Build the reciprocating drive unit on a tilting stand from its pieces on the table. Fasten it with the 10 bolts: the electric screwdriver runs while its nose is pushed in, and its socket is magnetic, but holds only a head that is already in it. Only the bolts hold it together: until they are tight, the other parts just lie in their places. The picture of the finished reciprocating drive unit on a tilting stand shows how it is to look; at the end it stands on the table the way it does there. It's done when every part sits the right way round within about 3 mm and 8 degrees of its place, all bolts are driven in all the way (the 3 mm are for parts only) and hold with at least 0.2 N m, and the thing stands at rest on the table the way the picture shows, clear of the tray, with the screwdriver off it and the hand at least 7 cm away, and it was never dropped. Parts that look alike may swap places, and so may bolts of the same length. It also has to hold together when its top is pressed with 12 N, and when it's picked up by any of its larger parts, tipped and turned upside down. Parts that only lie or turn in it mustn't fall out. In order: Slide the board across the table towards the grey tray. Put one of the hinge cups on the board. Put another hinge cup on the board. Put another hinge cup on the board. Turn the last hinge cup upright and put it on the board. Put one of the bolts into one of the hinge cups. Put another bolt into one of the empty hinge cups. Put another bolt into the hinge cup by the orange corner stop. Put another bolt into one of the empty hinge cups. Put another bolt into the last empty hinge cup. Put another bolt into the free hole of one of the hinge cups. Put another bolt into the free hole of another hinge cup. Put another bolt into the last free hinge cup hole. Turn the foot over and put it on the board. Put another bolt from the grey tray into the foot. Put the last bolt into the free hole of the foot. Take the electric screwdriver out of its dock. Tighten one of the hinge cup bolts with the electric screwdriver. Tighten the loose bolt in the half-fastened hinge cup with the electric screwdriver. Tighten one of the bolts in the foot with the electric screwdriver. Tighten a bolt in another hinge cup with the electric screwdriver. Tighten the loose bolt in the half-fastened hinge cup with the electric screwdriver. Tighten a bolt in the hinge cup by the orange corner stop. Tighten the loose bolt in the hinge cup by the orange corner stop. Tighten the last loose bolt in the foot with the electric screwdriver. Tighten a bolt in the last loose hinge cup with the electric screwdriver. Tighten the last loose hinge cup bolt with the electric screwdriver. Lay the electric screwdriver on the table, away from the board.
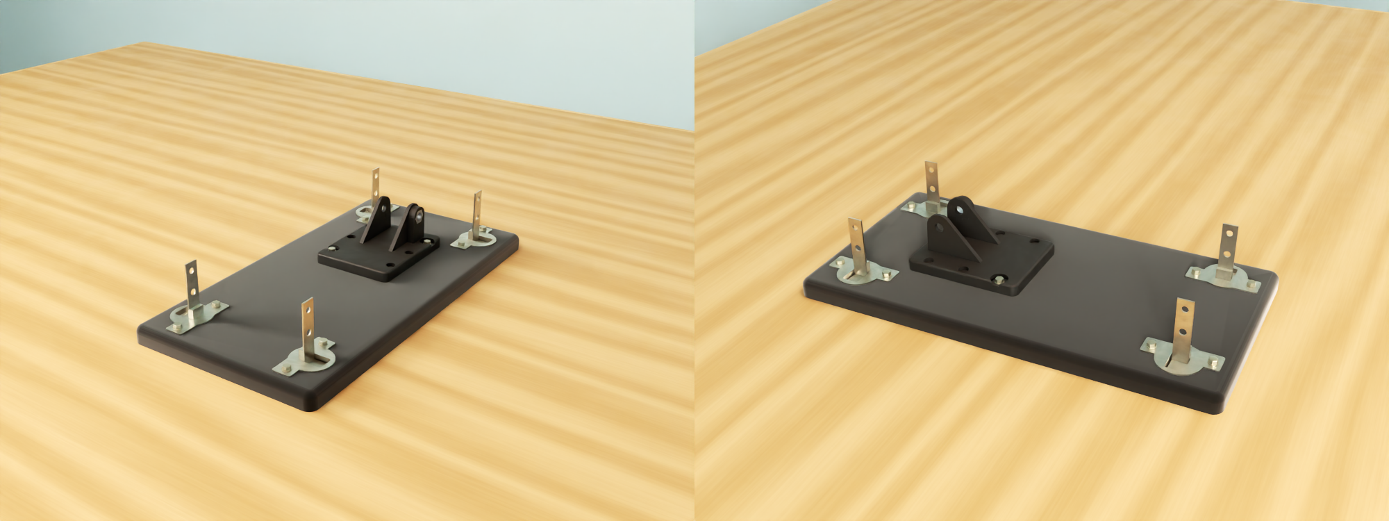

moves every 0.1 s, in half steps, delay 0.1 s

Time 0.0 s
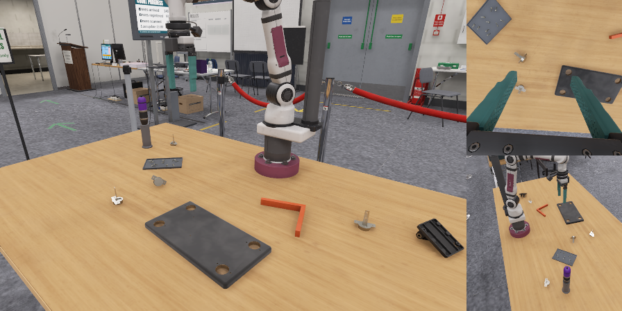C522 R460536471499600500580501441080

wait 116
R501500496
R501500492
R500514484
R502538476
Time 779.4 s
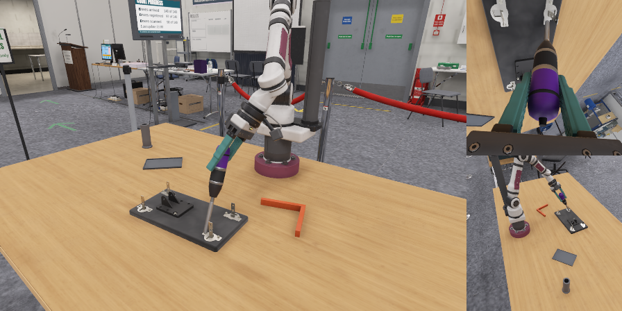C522 R487576418445583490457461418036

R501474496500500500500
R503470490508498497500
R507470483517496492500
R508476475522494487500
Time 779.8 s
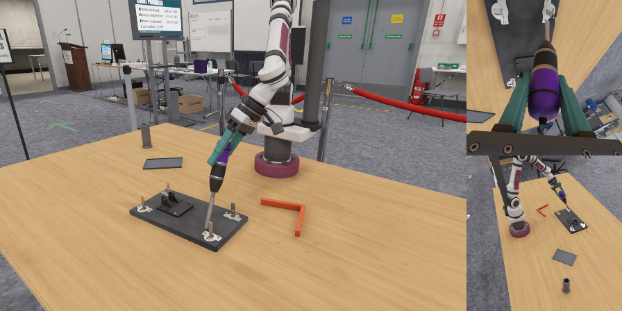C522 R488572417446584492457464417036

R510478473526494486500
R497506508493502505500
R493514519
hold
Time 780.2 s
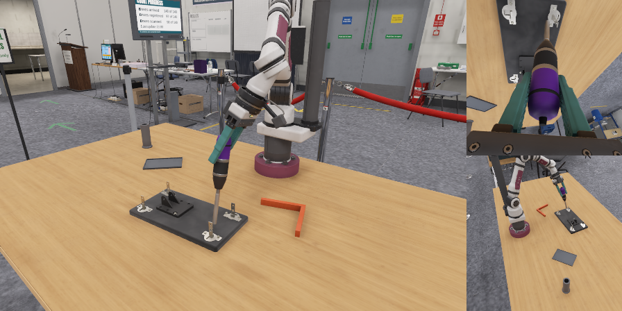C522 R488569415450587500456475414035

hold
hold
hold
hold
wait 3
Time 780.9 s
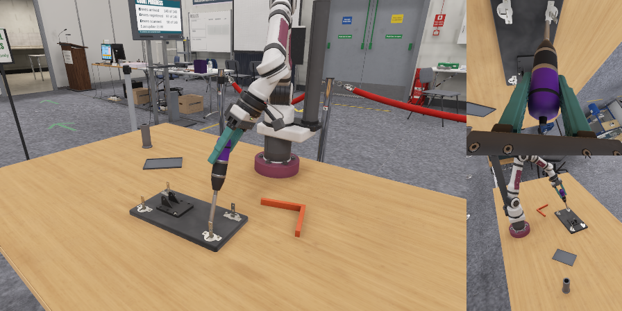C522 R488570416449586497457471415036

hold
hold
hold
hold
hold
hold
hold
hold
R502496500
hold
R500498500
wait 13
R503494496502498498500
R506488487511496494500
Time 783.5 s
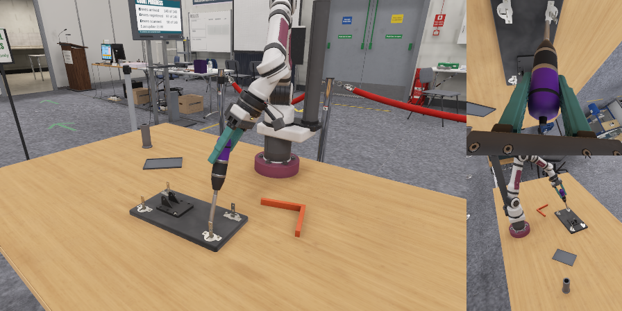C522 R489570416449586497457471415036

R509484481518496490500
R509482477520496489500
R507482477520494489500
R507482477520494489500
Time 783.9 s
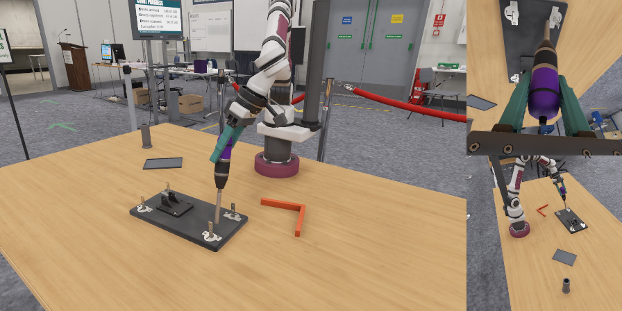C522 R490567412455589506457484411035

R508478473516496490500
R511472463513496492500
R512472457509498495500
R510480461
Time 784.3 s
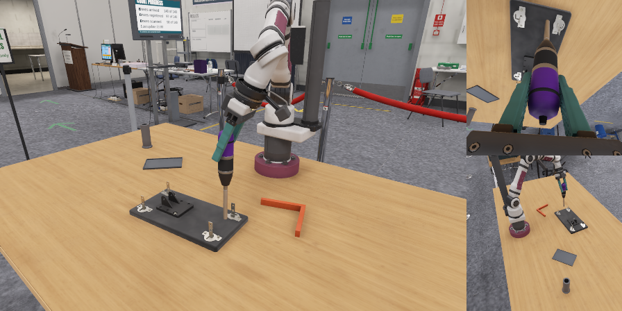C522 R492562406462591516460500408036

R506490471
R504502484
R501508496
R500506500
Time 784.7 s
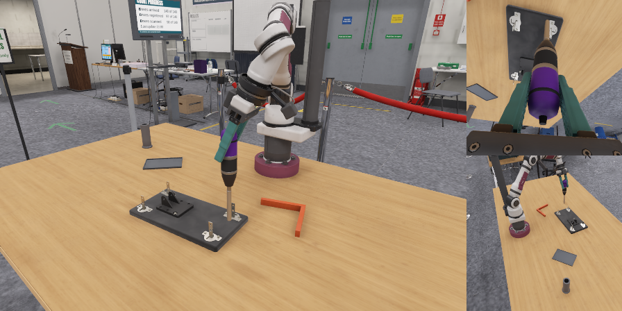C522 R494560400462591518460501408036

hold
hold
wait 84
R480498497
R455498491
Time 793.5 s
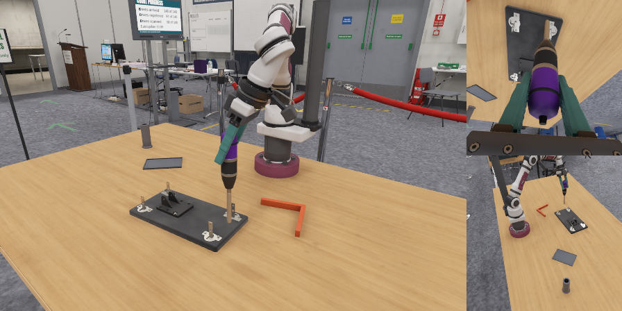C522 R494561400462591517460501408036

R457502492
R480510497500498500500
R496518499
R500524500500500500500
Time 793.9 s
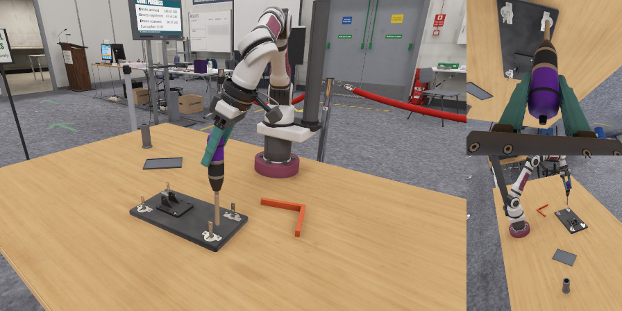C522 R487562398462591518460501408036

R502524500
R502524500
R500520500
R500514500
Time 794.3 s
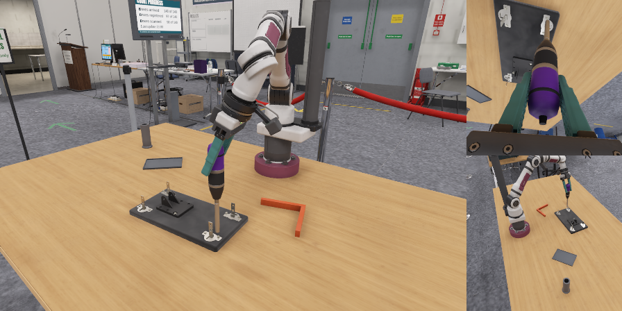C522 R487568398462591518460501408036

R500510500
R500506500
R500506500
R502506500
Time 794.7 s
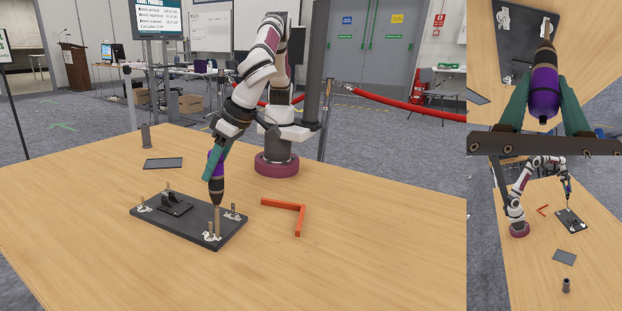C522 R486571398462591518460501408036

R502510500
R500510500
R500510500
hold
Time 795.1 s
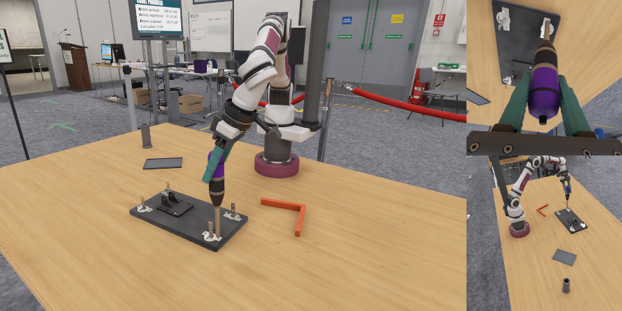C522 R487572399463591518460502408035

hold
hold
hold
hold
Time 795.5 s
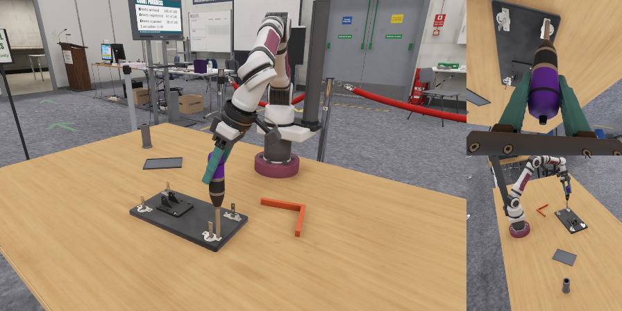C522 R487572399463591518460502408036

hold
hold
hold
hold
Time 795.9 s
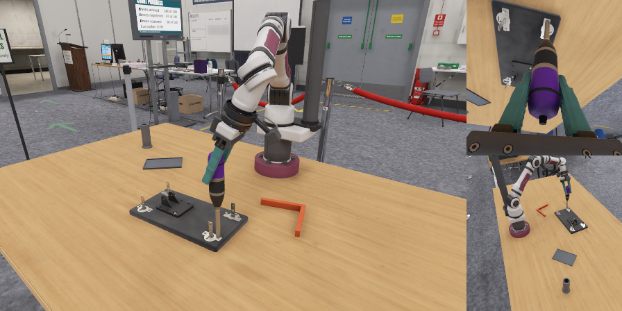C522 R487572399463591518461502408036

hold
hold
hold
hold
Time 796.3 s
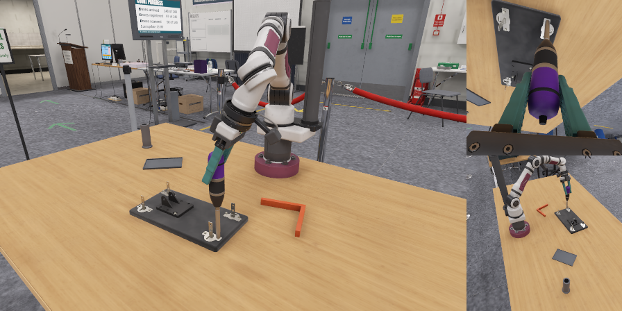C522 R487572399463591518461502408036

hold
hold
hold
hold
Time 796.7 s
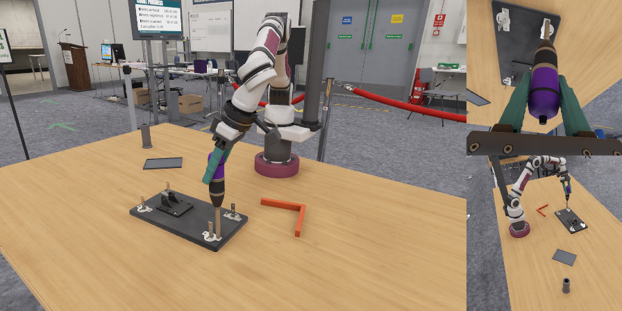C522 R487572399463591518460502408036

hold
hold
hold
hold
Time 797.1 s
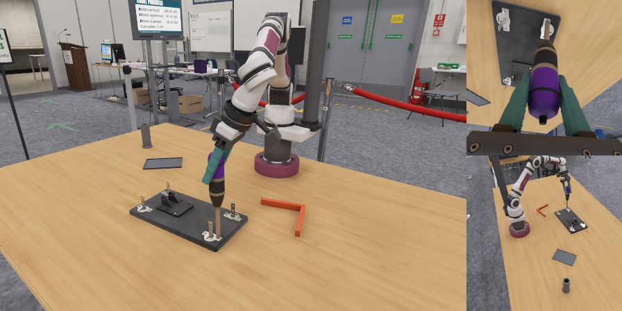C522 R487572399463591518460502408036

hold
hold
hold
hold
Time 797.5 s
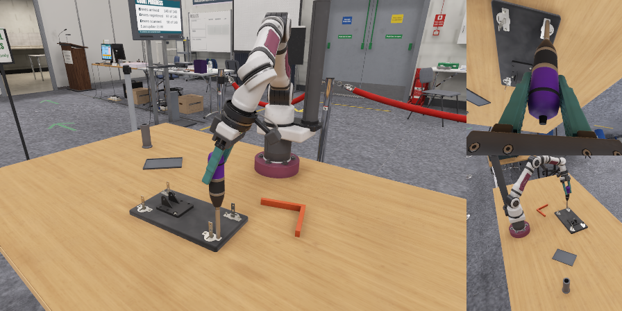C522 R487572399463591518460502408036

hold
R500506500
hold
hold
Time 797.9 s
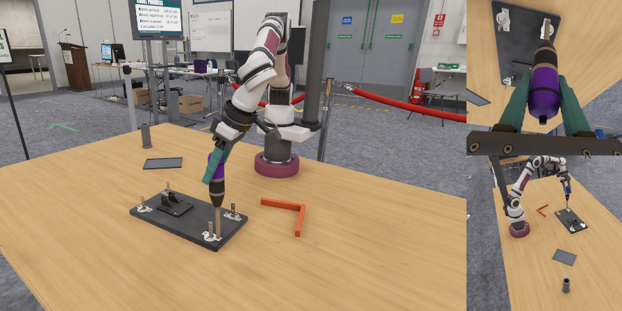C522 R487573399463591518460502408036

hold
hold
hold
hold
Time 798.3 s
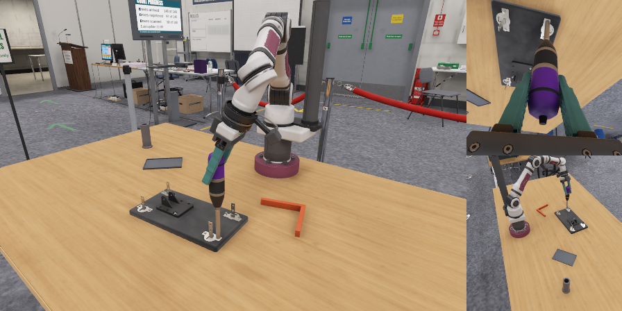C522 R487573399462591518461502408036

hold
hold
hold
hold
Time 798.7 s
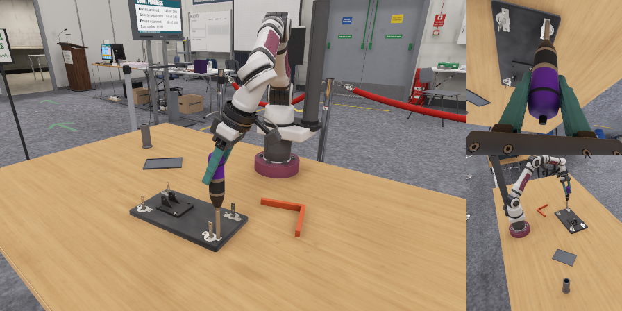C522 R487573399462591518461502408036

hold
R498506500
hold
hold
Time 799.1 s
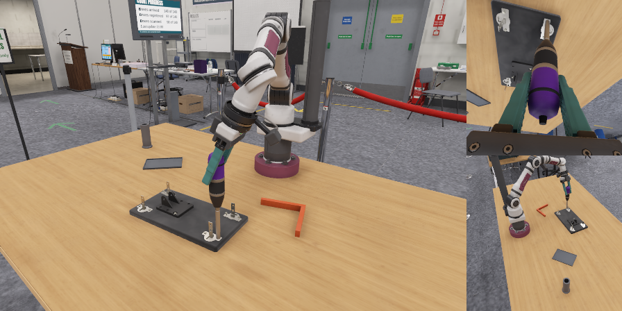C522 R487573399463591518460502408036

hold
hold
hold
hold
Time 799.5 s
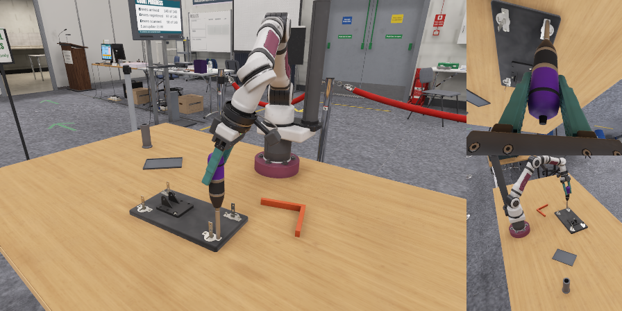C522 R487573399463591518461502408036

R500506498
hold
hold
hold
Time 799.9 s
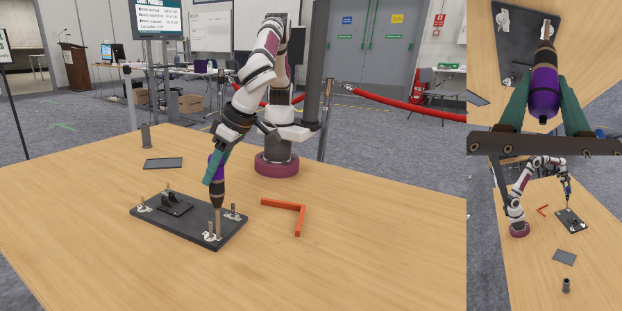C522 R487573398463591518460502408036

hold
hold
hold
R500506500
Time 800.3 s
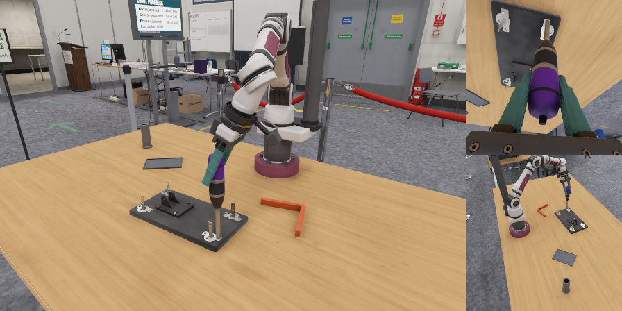C522 R487573398462591518461502408035

hold
hold
hold
hold
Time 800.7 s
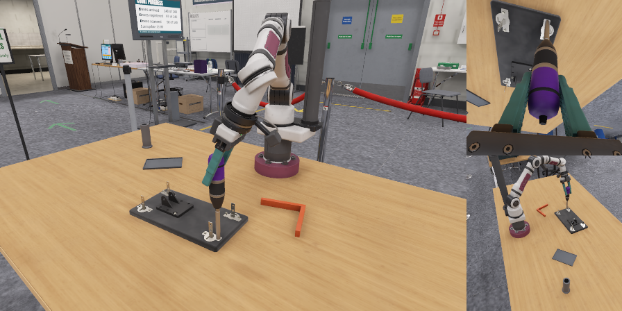C522 R487573398462591518461502408036

hold
hold
hold
hold
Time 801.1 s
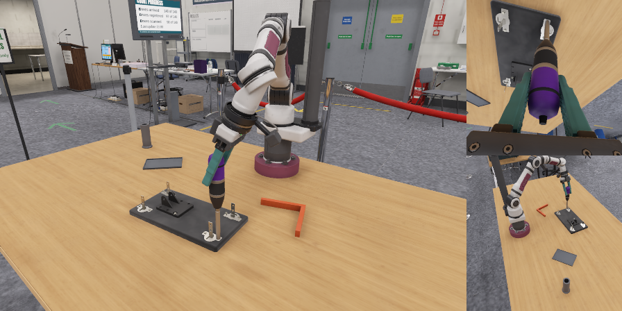C522 R487573398462591518461502408036

hold
hold
hold
hold
hold
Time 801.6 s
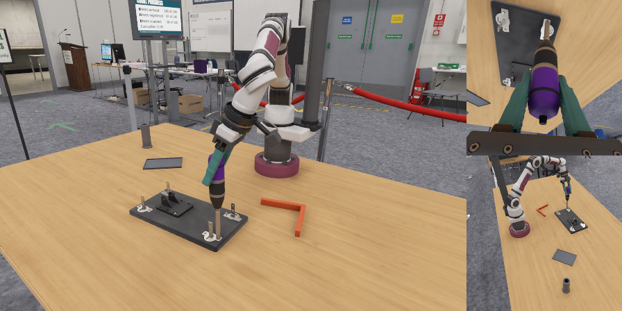C522 R487573398462591518460502408036

hold
hold
hold
hold
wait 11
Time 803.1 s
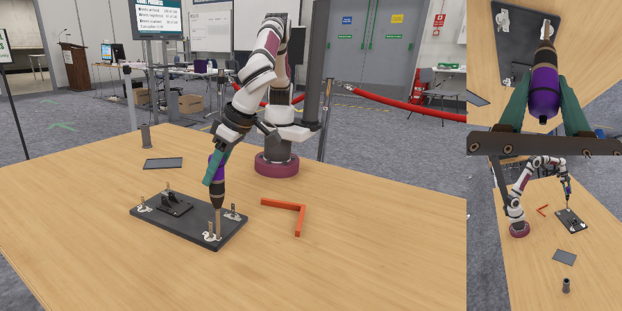C522 R487573398462591518460502408036

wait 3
R500504500
R500500500
R502496502
R503498507498500502500
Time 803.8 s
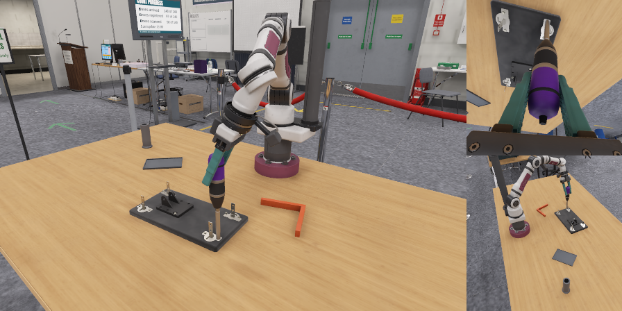C522 R487573399462591518460502408036

R506500511495500503500
R510500516493500505500
R513502520491500505500
R515502524491502507500
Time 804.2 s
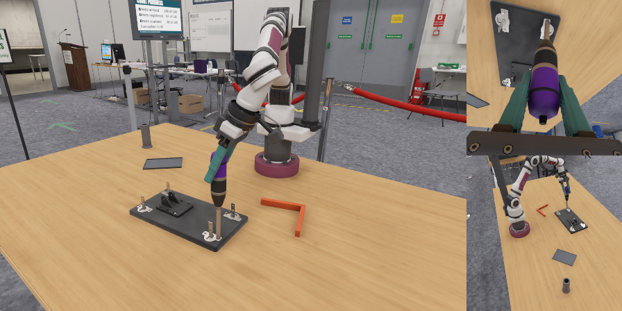C522 R488573401459590513461496408036

R516504527489502506500
R516508529489500506500
R516508527489500506500
R514508526489502506500
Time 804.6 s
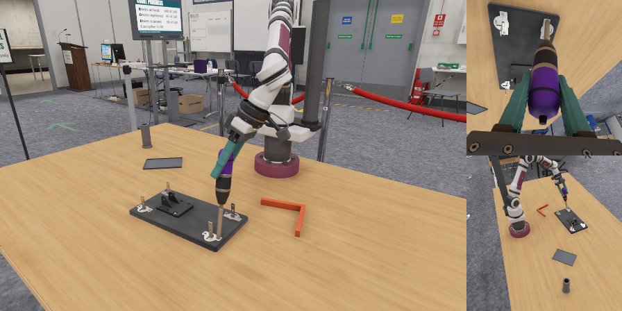C522 R491573406453588502462482409036

R513510524489502506500
R513510524491502505500
R511508522491502505500
R508508517493502503500
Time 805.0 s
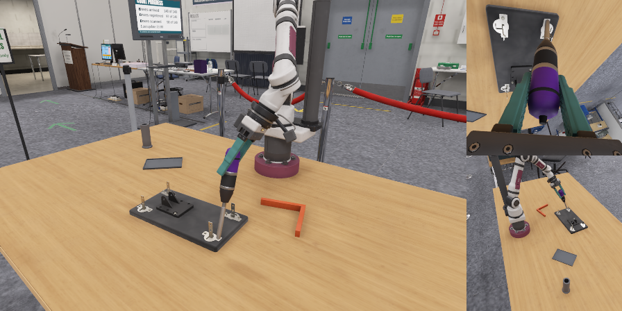C522 R494575411446584491464468412036

R506506511496502501500
R505496507498502502500
R504486503500500500500
R502476498
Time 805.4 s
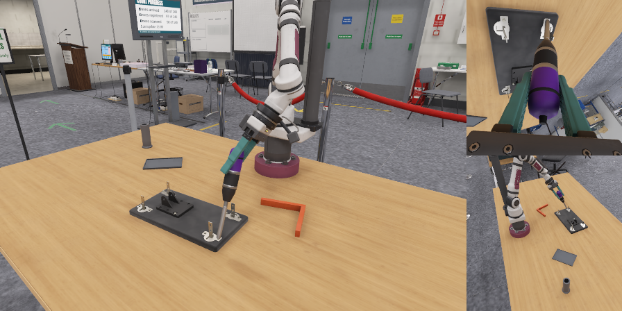C522 R496576413443581487465461415036

R502470498504500499500
R508468499513500494500
R514468500520498489500
R518468501522498485500
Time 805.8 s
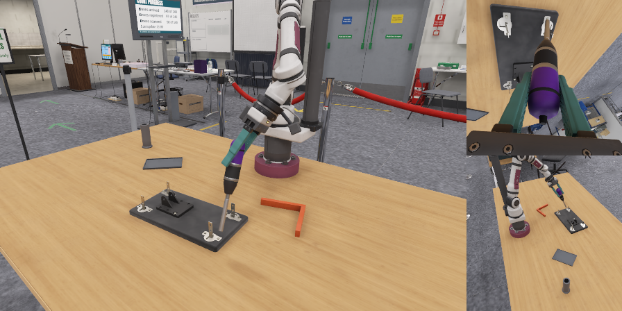C522 R497570413445583491464467413036

R520470503526498486500
R520468503526498486500
R522468503524498485500
R520474503520498487500
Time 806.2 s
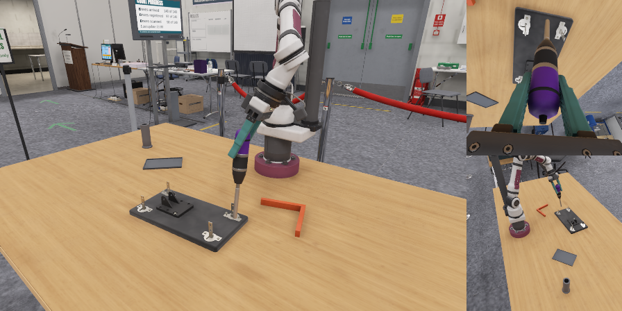C522 R501563414455589506463488408036

R518484503516498490500
R510496499
R504504499502500500500
R500504500
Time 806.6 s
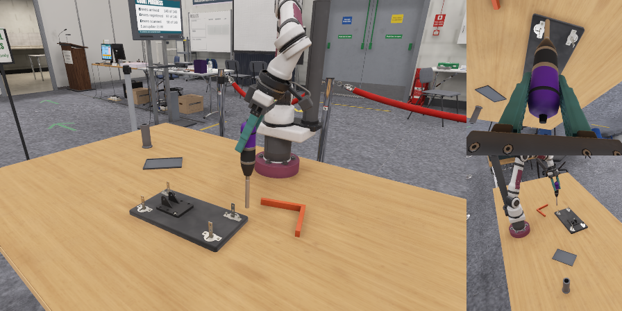C522 R505560414462591516464501407036

R500502500
hold
hold
hold
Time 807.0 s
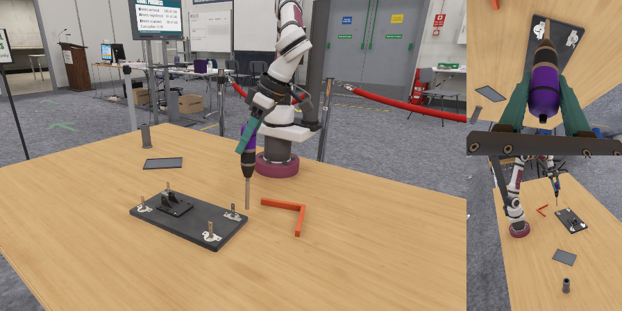C522 R505561414462591516464501407036

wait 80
R495498503
R486498514
R479498521
R476496523
R481500519502500500500
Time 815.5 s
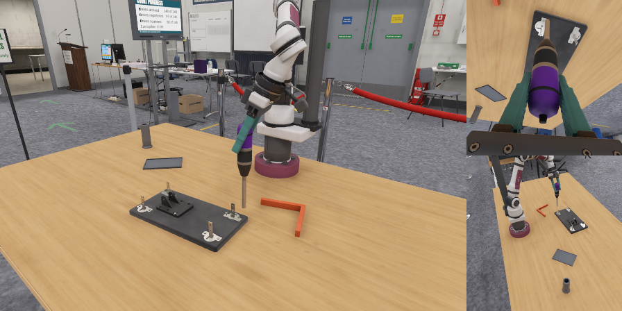C522 R502561416462591516464501407036

R490508511
R497514504
R500522500
R502526500
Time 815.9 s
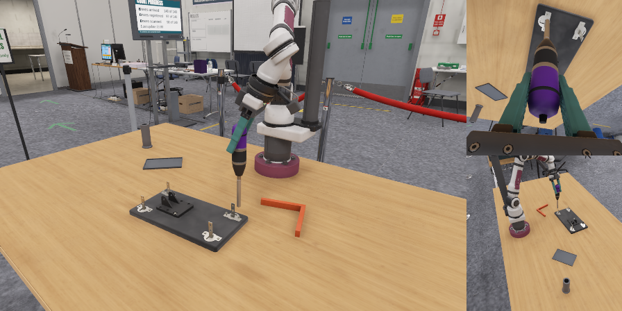C522 R499563419462591517464502407036

R502524500
R502520498
R500514498
R500508500
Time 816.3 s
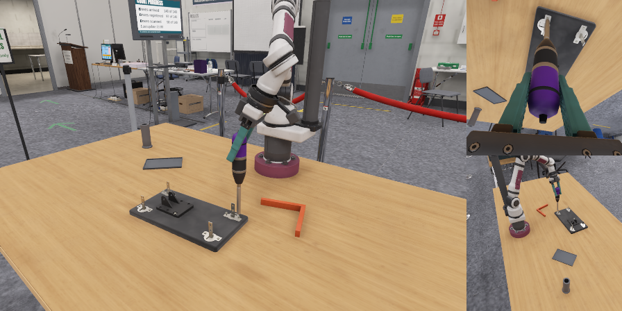C522 R499568419461591517464502407036

hold
hold
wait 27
R500500500
hold
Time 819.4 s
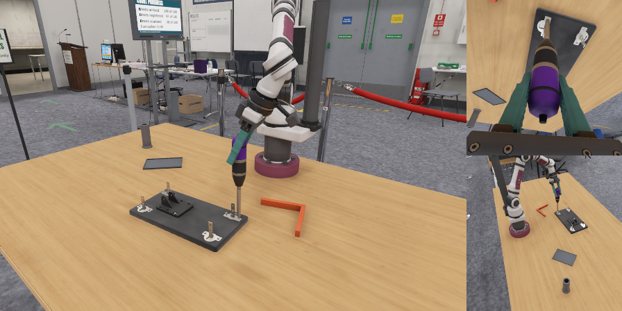C522 R499570419462591517464502407036

R502502500
R502506500
R500506500
R500506500
